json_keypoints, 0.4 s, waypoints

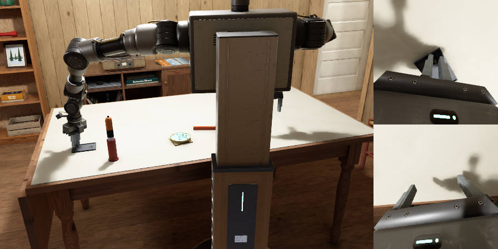R 427 -218 882, 0 0 -100, 37 -93 0, 103. L 299 753 783, 8 13 -99, 87 -49 0, 14. Base. Camera -1201 170 1509, 92 2 -39, 1 -100 -3
{"right": {"points": [427.4, -218.6, 1002.4, 404.5, -161.4, 882.6, 449.6, -275.4, 882.2]}, "left": {"points": [289.5, 736.6, 901.8, 313.5, 744.1, 783.2, 283.6, 761.1, 783.2]}, "base": [0.0, 0.0, 0.000]}

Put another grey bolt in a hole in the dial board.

{"right": {"points": [427.1, -219.6, 1002.7, 404.4, -162.2, 882.9, 449.0, -276.4, 882.5]}, "left": {"points": [289.5, 736.3, 897.8, 313.6, 744.3, 779.2, 283.5, 760.9, 779.2]}, "base": [0.0, 0.0, -0.001]}
